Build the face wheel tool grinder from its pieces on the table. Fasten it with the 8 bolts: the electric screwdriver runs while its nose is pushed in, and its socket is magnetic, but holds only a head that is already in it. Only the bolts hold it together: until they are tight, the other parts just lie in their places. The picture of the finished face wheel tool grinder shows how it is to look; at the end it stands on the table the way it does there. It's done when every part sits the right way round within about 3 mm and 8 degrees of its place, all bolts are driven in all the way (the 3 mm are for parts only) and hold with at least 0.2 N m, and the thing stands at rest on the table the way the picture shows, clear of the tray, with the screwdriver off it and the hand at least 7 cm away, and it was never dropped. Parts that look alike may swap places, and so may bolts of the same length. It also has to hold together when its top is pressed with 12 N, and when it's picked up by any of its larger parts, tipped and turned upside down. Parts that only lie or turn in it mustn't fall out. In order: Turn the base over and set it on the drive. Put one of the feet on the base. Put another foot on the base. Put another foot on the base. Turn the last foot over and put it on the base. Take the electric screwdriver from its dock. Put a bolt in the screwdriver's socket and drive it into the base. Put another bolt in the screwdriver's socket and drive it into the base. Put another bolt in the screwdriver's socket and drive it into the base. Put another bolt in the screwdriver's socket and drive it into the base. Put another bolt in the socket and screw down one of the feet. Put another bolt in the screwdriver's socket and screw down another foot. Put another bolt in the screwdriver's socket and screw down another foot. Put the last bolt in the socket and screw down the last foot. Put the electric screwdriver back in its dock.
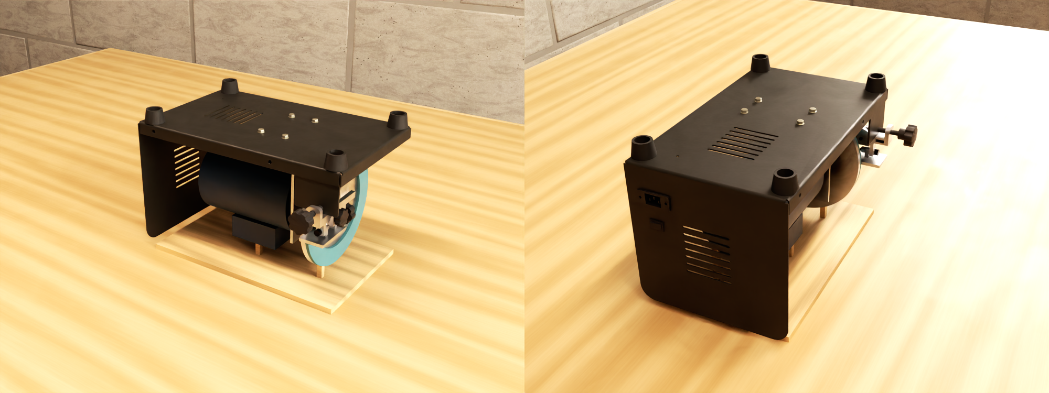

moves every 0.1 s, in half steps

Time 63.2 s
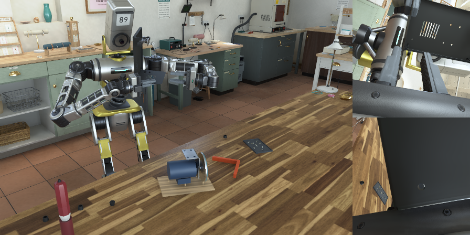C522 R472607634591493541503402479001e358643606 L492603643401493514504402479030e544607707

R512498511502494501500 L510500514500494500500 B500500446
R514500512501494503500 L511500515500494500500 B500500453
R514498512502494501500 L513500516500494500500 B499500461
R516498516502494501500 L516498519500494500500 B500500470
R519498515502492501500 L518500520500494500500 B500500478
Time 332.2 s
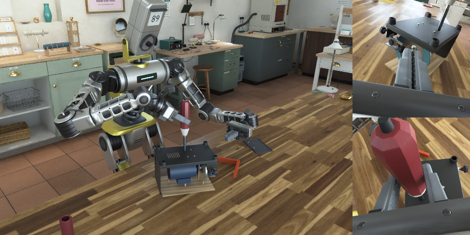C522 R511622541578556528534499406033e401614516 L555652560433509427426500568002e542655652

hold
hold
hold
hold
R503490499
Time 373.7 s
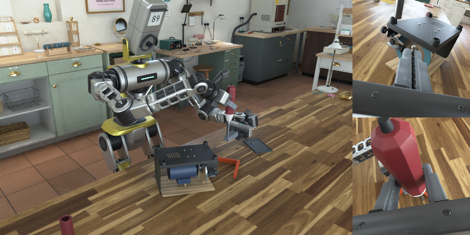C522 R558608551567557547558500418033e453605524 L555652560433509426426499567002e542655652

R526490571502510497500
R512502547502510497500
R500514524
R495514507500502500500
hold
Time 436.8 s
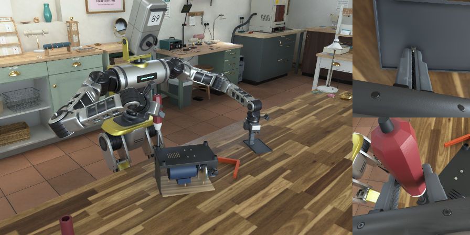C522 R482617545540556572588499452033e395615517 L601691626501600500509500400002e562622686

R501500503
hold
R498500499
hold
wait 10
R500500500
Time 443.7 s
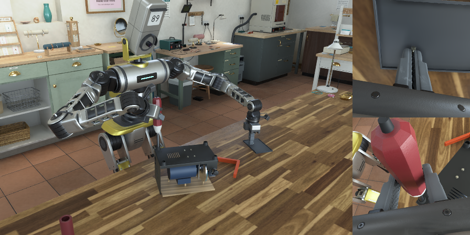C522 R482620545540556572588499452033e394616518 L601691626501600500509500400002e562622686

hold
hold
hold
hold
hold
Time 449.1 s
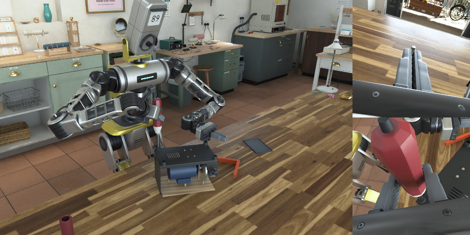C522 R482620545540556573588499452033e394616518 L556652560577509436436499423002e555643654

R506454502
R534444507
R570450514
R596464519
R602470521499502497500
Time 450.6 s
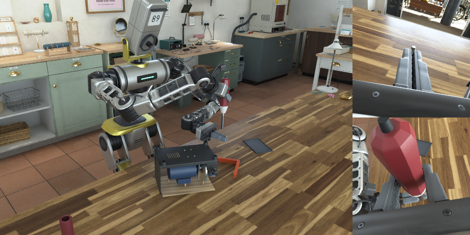C522 R554604560556557560573500431033e456602525 L556652560577509437436499423002e555643654

R560534507500532500500
R529532503501518498500
R508520498
hold
hold
hold
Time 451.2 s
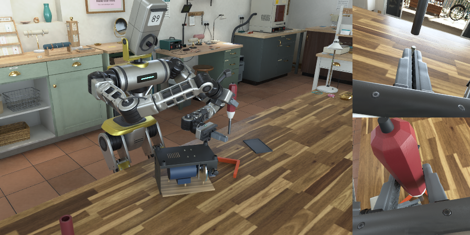C522 R560610560563557553564501423033e458604527 L556652560577509436436499423002e555643654

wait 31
R497500501
R493506503
R489510505
R489512505
R492508504
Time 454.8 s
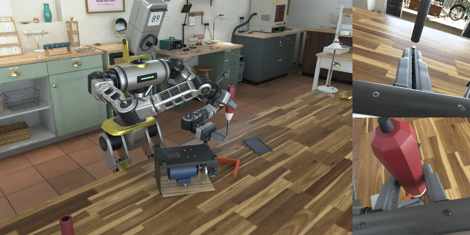C522 R558612561563557553564501423033e456606526 L556652560577509436436499423002e555643654

R496506502
R497504501
hold
R500502500
R499500502
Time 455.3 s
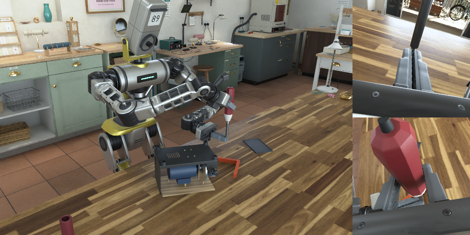C522 R558614561563556553564501423033e456607526 L556652560577509436436499423002e555643654

R497500501 L500498500
R498500499
hold
R501502498
R502504501
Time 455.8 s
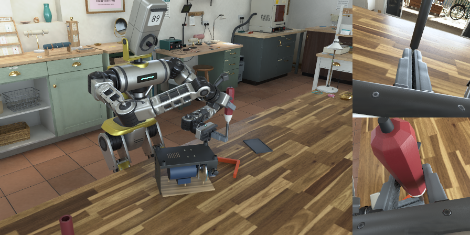C522 R558614561563556553564501423033e456607526 L556652560577509436436499423002e555643654

R500504500
R499506502
R497508501
R500510500
R500508500
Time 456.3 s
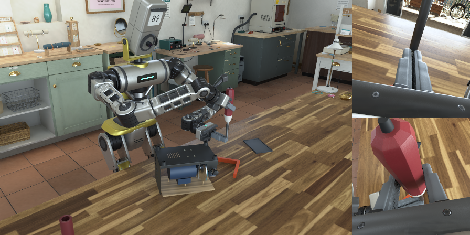C522 R558615561563556553564500423033e455608526 L556653560577509437436499423002e555643654

R500506500
R499506502
R497506501
hold
R499506502
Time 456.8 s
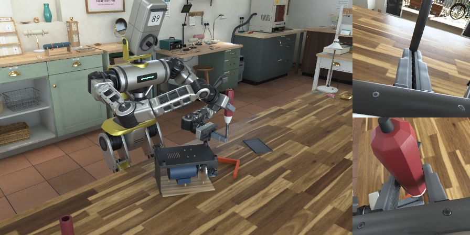C522 R558616561564556553564500423033e455609526 L556653560577509436436499423002e555643654

hold
hold
R499506502
R499504502
R500498500 L500496500
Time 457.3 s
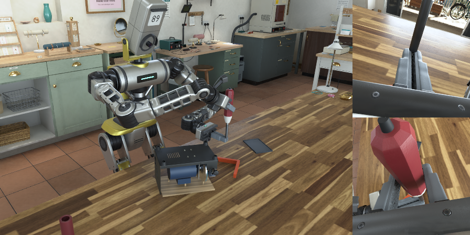C522 R557616562563556553564500423033e455609526 L556653560577509436436499423003e555643654

R500494500
R502496501
hold
hold
hold
hold
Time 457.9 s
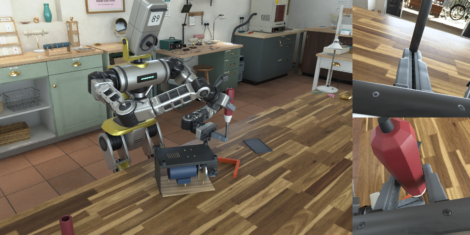C522 R558615562563556553564501423033e455608526 L556652560577509436436499423002e555643654

hold
hold
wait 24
L499498502500500500515
hold
L500500500
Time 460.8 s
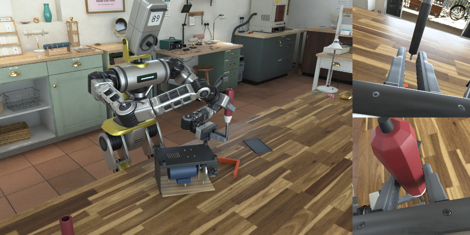C522 R558616562563557553564501423033e455608526 L556652560577509436436499423017e555643654

hold
L495502504501500498500
L480504523502500497500
R495494497 L472506544504500491500
R481484485 L494506566512500472500
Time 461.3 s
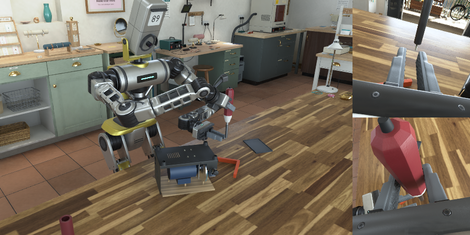C522 R557615561563557553564501423033e455608526 L552653566577506437436505423017e554644656

R465478466 L519504578519500455500
R446482448500498500500 L531498589521498449500
R430490435 L531496594521498449500
R422494430500498500500 L526494590519498455500
R420492429 L522492578514500461500
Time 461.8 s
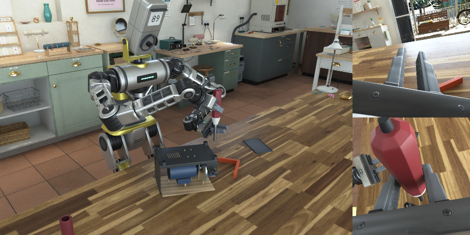C522 R541612546563557554565500424033e442609519 L560652589575484436448545427017e558635676

R419492430500498500500 L517494557509500472500e507464543
R416494431 L510496538507498483500
R416492431 L505498518503498492500
R415492432
R416490435 L500500500500500500500
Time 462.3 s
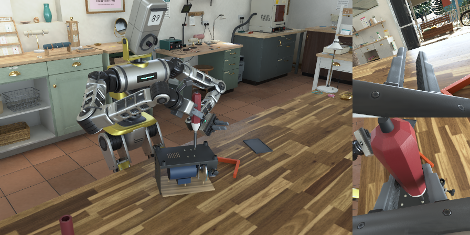C522 R519610528562557554565500424033e423609514 L562652596573478436454553429017e559630683

R416492435
R416490435501502498500
R415492437
R420498443500502500500
R433508452
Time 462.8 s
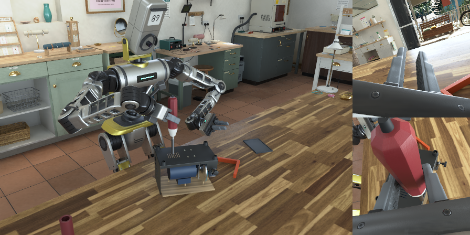C522 R497609512564556553564499423033e406609514 L562652596573478436454553429017e559630683

R462518471
R483526489
R497518498
hold
hold
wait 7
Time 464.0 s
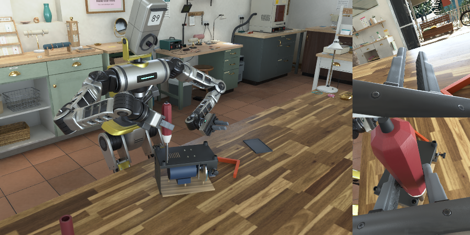C522 R493613509563556553564500423033e402610515 L562652596573478436454553429017e559630683

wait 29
R497498505
R491498513e479496503
R484500520
R483500522
R485504519
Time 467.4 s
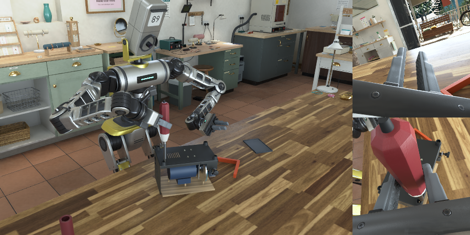C522 R491613512564556553564499423033e397610515 L562651596573478436454553429017e559630683

R490510510
R496512502
R500510500
hold
R500502500
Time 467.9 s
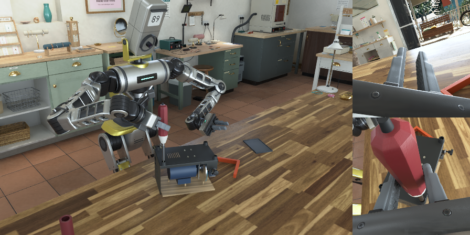C522 R490616514563556553564500423033e395611516 L562652596573478436454553429017e559630683

hold
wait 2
R500498500
R502498501
R501498503
hold
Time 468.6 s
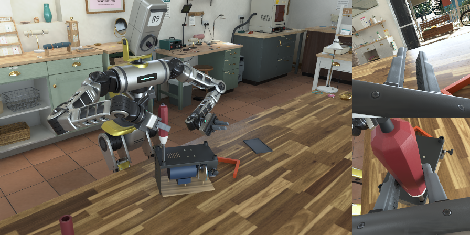C522 R490617514563556553564500423033e395611516 L562652596573478436454553429017e559630683

R497498501
R497498498
R499500497
hold
R502500501
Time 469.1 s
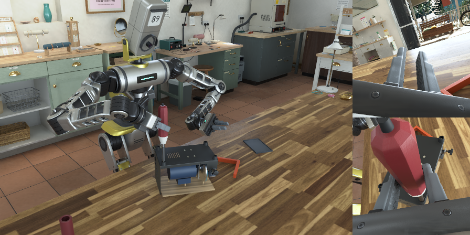C522 R490617514563556553564500423033e395611516 L562652596573478436454553429017e559630683

hold
R499500502
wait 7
R500498500
hold
hold
hold
R501498503
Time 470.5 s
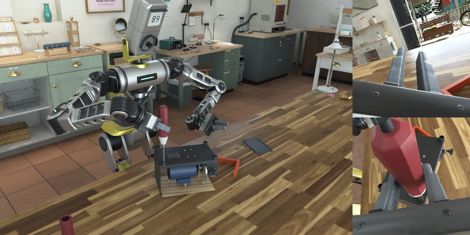C522 R490617514563556553564500423033e395611516 L562652596573478436454553429017e559630683

hold
R502498501
R500500500
R498502499
R498504499
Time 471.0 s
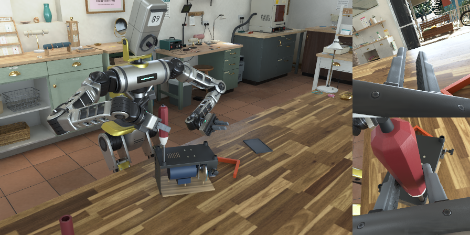C522 R490618514563556553564500423033e395611516 L562652596573478436454553429017e559630683

hold
R498500499
hold
hold
R501498498
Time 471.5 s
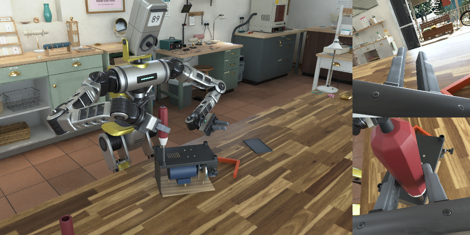C522 R490618514564556553564500423033e395612516 L562652596573478436454553429017e559630683

R502498501
R501498503
R499498502
R496498499
R499498497
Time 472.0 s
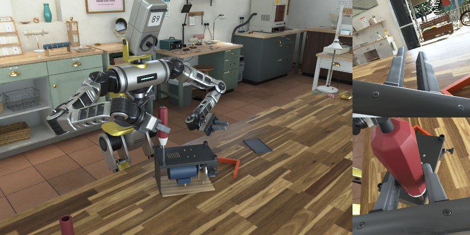C522 R490618514564556553564499423033e395612516 L562652596573478436454553429017e559630683

hold
R502498501
R499500504
R499500502
R497500498
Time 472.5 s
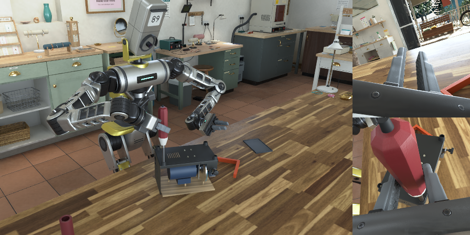C522 R490618514563556553564499423033e394612516 L562651596573478436454553429017e559630683

hold
R500500500
R502500501
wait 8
R500498500
hold
R500496500
hold
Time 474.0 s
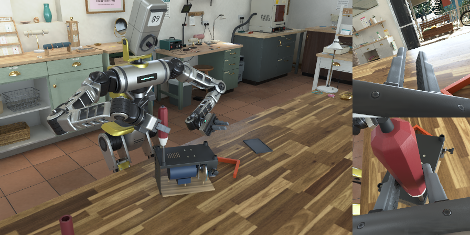C522 R490618514563556553564500423033e395612516 L562652596573478436454553429017e559630683

hold
R501498498
R503498499
R501498503
hold
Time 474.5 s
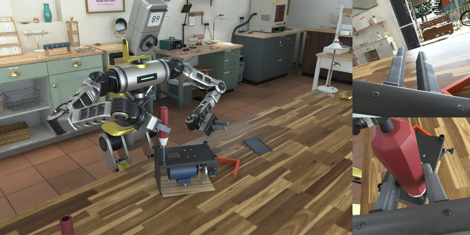C522 R490618514563557553564500423033e395612516 L562652596573478436454553429017e559630683

R497498501
R497498498
R501498498501500498500
R503498499
R501498503
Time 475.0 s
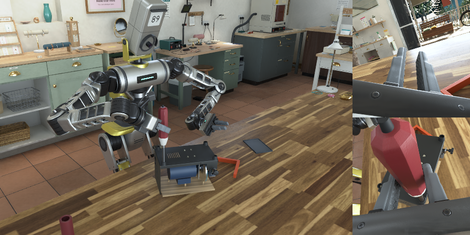C522 R490618514563556553564500423033e395612516 L562651596573478436454553429017e559630683

hold
R497500501
R499500497
R502498497
R504498501
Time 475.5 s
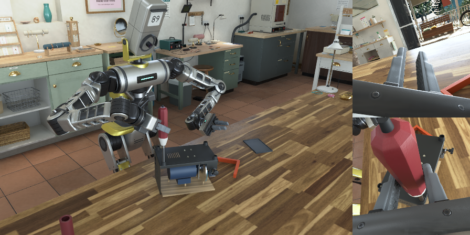C522 R490618514563556553564500423033e395612516 L562652596573478436454553429017e559630683

R502498501
R499498502
hold
hold
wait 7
R500502500
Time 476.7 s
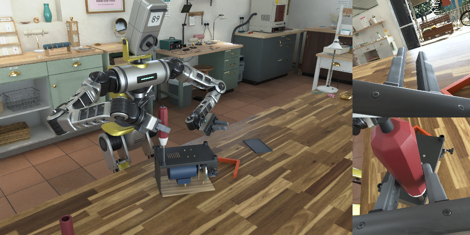C522 R490618514564556553564500423033e395612516 L562652596573478436454553429017e559630683

R500506500
R500510500
R500514500
hold
R502512501
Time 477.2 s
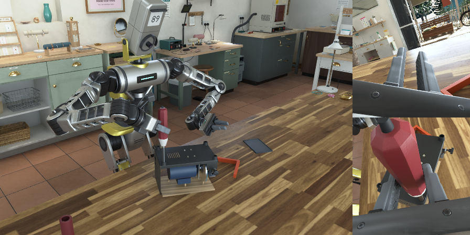C522 R490619514564556553564499423033e394612517 L562651596573478436454553429017e559630683

hold
R502510501
hold
hold
R502510501
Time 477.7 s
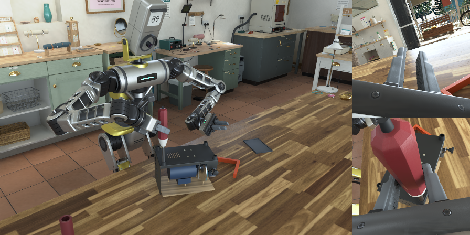C522 R490619514564556553564499423033e394612517 L562651596573478436454553429017e559630683

hold
hold
hold
R502510501
hold
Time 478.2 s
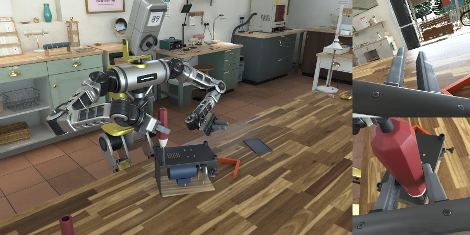C522 R490620514564556553564499423033e394612517 L562651596573478436454553429017e559630683

hold
hold
hold
hold
hold
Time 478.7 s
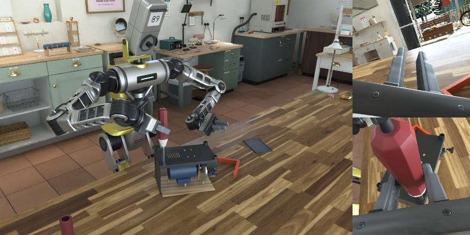C522 R490620514564556553564499423033e394612517 L562651596573478436454553429017e559630683

hold
hold
R503510499
hold
R502512501
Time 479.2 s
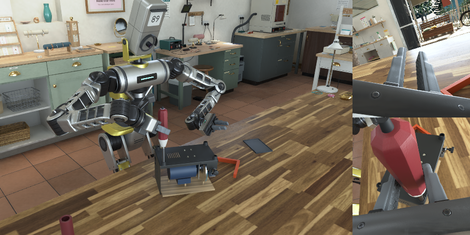C522 R490620514564556553564500423033e394612517 L562651596573478436454553429017e559630683

hold
hold
hold
hold
R502512501
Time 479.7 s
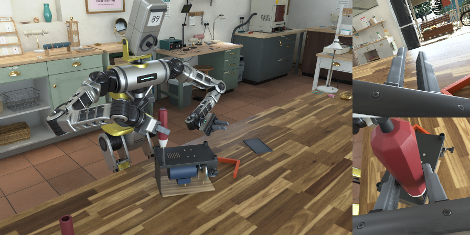C522 R490620514564556553564499423033e394612517 L562651596573478436454553429017e559630683

hold
hold
hold
R502512501
hold
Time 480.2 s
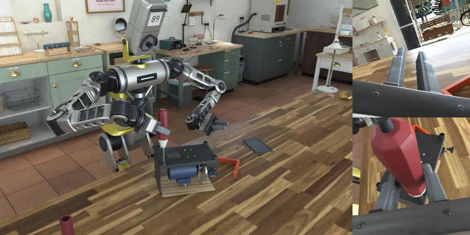C522 R490620514564556553564499423033e394613517 L562651596573478436454553429017e559630683

hold
hold
hold
hold
hold
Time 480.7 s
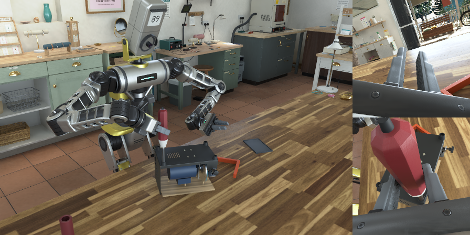C522 R490621514564556553564499423033e394613517 L562651596573478436454553429017e559630683

hold
hold
hold
hold
hold
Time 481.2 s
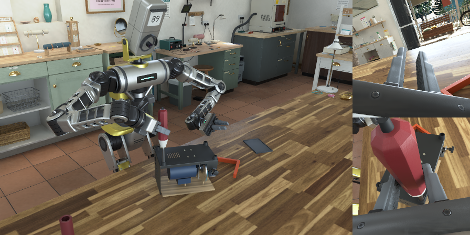C522 R490621514564556553564499423033e394613517 L562651596573478436454553429017e559630683

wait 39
R502506501
R502484501
R498460496500502500500
R476456474500510500500
R447466449500520500500
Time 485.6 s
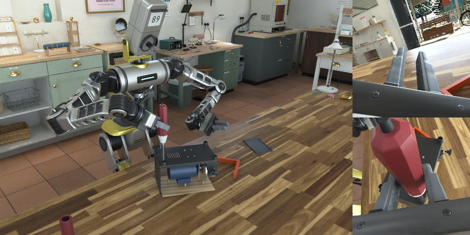C522 R488615512565556551562499422033e393610516 L562652596573478436454553429017e559630683

R428486431501526498500
R424498424501528498500
R422500423500528500500
R421500424500528500500
R420502426500528500500
